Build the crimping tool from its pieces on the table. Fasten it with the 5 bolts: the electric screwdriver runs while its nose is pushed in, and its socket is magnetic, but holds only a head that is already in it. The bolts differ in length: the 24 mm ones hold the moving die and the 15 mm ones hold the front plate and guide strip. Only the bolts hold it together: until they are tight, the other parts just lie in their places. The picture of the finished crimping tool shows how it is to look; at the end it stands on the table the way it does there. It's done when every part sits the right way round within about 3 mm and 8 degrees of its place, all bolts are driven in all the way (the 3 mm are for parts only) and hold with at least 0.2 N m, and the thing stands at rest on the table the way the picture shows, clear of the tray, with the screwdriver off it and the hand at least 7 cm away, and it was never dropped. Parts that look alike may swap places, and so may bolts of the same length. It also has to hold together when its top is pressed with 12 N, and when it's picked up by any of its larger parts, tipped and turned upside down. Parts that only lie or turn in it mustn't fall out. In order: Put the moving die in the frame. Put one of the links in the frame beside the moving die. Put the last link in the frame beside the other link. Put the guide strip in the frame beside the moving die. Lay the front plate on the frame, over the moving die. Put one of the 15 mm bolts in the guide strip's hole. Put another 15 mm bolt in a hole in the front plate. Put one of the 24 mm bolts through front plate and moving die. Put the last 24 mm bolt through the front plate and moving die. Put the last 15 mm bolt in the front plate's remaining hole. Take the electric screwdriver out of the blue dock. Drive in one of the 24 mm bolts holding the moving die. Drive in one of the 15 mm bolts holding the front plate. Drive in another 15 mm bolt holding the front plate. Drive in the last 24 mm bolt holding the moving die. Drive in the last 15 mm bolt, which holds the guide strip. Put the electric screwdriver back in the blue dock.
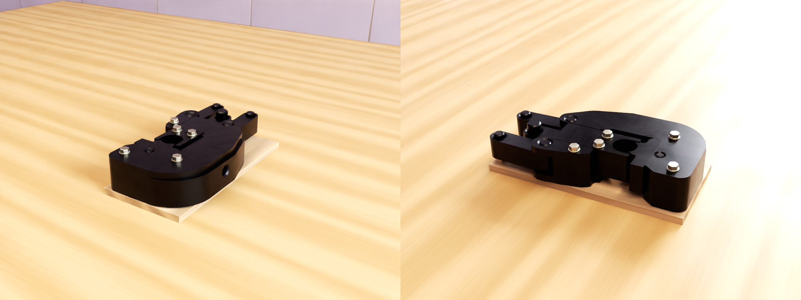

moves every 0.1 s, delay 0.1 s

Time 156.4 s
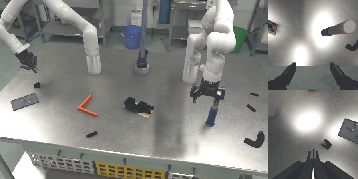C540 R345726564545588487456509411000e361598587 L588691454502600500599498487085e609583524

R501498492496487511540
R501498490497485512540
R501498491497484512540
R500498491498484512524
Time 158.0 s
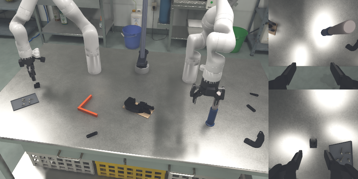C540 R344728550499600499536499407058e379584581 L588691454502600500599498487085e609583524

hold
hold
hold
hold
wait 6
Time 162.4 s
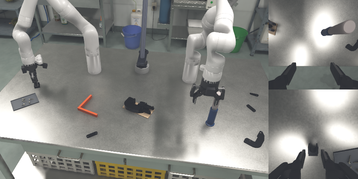C540 R344740550499600499536499407042e372590577 L588691454502600500599498487085e609583524

R500503500
R501502500
hold
hold
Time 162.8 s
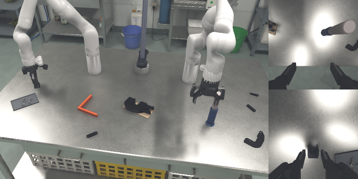C540 R344741550499600499537499407042e372590576 L588691454502600500599498487085e609583524

R500499500500500500460
R500499500500500500460
R499499500500500500460
R499500500500500500463
hold
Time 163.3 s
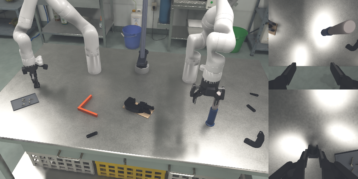C540 R344741550499600499537499407028e372590576 L588691454502600500599498487085e609583524

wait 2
R500498500
R500495500
R500488500
R501483500
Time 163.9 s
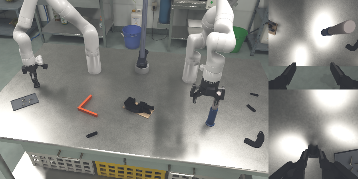C540 R344738550499600499537499407028e373589577 L588691454502600500599498487085e609583524

R500480500
R500481501
R500484501
R500489500
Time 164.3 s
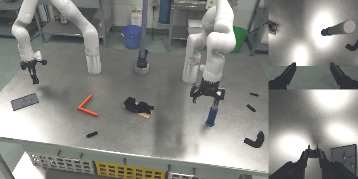C540 R345731550499600499537499407028e378585581 L588691454502600500599498487085e609583524

hold
R500498500
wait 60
R501499499 L499500500
R506496497500501498500 L496499502500498502500
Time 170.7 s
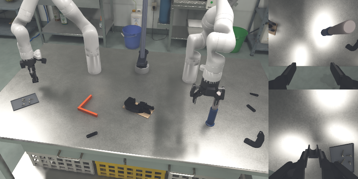C540 R345729550499600499536499407028e379585581 L588691454502600500599498487085e609583524

R513493493500501495500 L491497504501496504500
R522488490499502492500 L486494506502493507500
R532485486498504489500 L481492508502490510500
R539481483498505486500 L477490510503487512500
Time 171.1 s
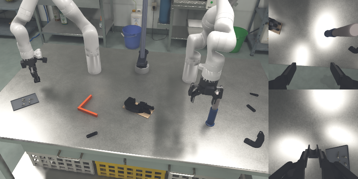C540 R352726547507600498534496406028e381583583 L584690456495600501600506495085e611582526

R544479480499505483500 L473489512504487514461
R546477480499505482500 L472489512505486514500
R546477479499505482500 L472490512506486514500
R546477479498505482500 L472490512507487514500
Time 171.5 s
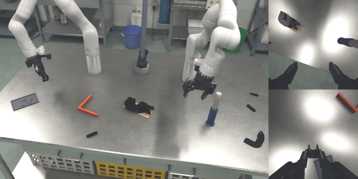C540 R370718540529596496525488404028e382583583 L572686460476597504596523515058e613581529

R546477479499505482500 L472490512507487515500
R546477479500505482500 L472490512508487514500
R546476478500504482500 L472490512509487514500
R546477478500504482500 L471490512509487514500
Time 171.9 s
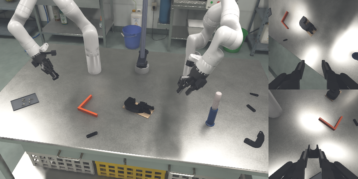C540 R390708531550586493515483403028e380584582 L560682466456590507585539536046e615580531

R546477479500505482500 L473491512510488514500
R546477479501505482500 L472491513511489514500
R546476479501504482500 L473491513511489514500
R546476479501503482500 L472492512512489514500
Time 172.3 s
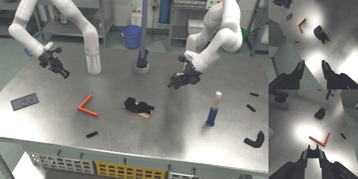C540 R410698523569572490504482402028e377586579 L548678471439578510569547555046e618581532

R545476480501503481500 L472493512512490514500
R545476480501504481500 L473493513513490513500
R546477480501503482500e489511485 L473492512513490513500
R546476479502503482500 L473492512514491513500
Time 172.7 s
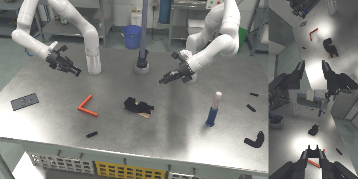C540 R429688515585552488496485401028e373590574 L537674476424563512550547573046e621582530

R546476480502503482500 L473494512514492513500
R544476480502503482500 L473494512514493513500e507510485
R544477480502502482500 L472494513514494513500
R545477479503502482500 L473494512515494513500
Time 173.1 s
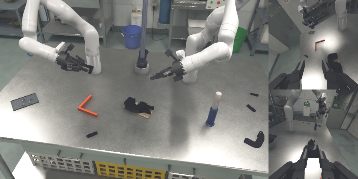C540 R449678506594530487490490401028e368596566 L525671481412546514533538586046e624586524

R543477480503502483500 L473494513516495513500
R539479483502501484500 L473494513516495513500
R532484486501501487500 L473495513516496513500
R522489489501501490500 L473495513516497513500
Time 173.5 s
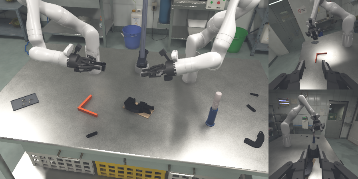C540 R467669499599508487487497401028e364605555 L513669486404526515521523595046e628594514

R514493493501501494500 L476496511514497512500
R506497497 L483497509510498508500
L489498506506499505500
L487498505506500505500
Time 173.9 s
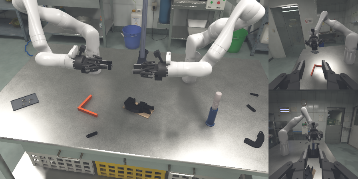C540 R472666497599501486486499401028e364608552 L504667490402509515515508598046e629602505

L482498506506500505500
R500500500 L476498507506500505500
L473498507505500504500
L475500505
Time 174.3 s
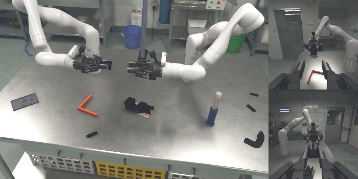C540 R472666497599501486486499401028e364608552 L496666492401501515515501599046e626609498

L478500504
L484499503
L490500501
L496500500
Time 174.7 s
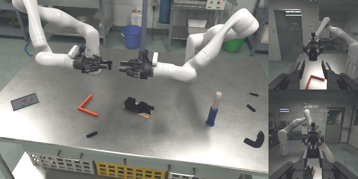C540 R472666497599501486486499401028e364608552 L488666493401500515515500599046e621610495

hold
hold
hold
hold
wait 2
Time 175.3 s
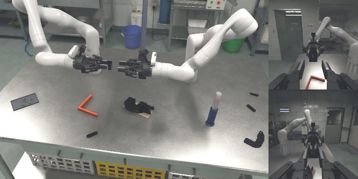C540 R472666497599501486486499401028e364608552 L487666493401500515515500599046e621610495

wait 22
L499500500500500500494
L497500500
L494501501
L490502502
L487502503
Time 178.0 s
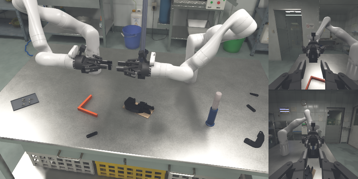C540 R472666497599501486486499401028e364608552 L485666494401500515515500599040e619611494

L485501502
L487501502
L491501501
L495500501
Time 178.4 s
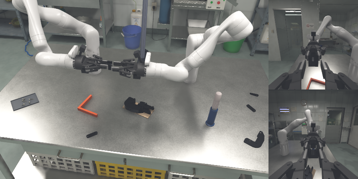C540 R472666497599501486486499401028e364608552 L480667495401500515515500599040e615612492

L498500500
hold
hold
hold
L500500500500500500460
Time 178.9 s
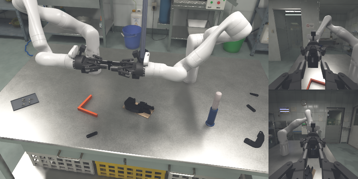C540 R472666497599501486486499401028e364608552 L479667495401500515515500599040e614612492

hold
hold
hold
hold
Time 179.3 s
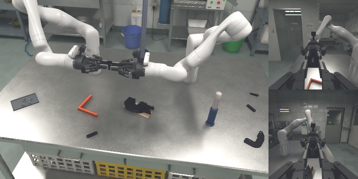C540 R472666497599501486486499401028e363608552 L479667494401500515515500599028e614612492

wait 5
R500500500500500500515
hold
hold
hold
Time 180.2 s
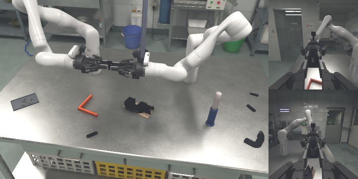C540 R472666497599501486486499401044e364608552 L479667495401500515515500599028e614612492

hold
R498500500
R495500501
R490500501
